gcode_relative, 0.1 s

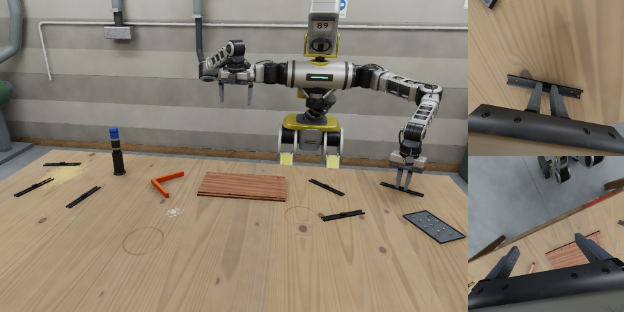R 340 -350 257, 0 0 -100, 22 98 0, 110. L 530 295 17, 0 0 -100, -51 -86 0, 17. Base. Camera 1719 -156 623, -91 -13 -40, -15 99 1

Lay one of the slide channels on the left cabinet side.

T2 G91 G1 X0.0 Y0.0 Z2.7 A0.0 B0.0 C0.0 S0.0
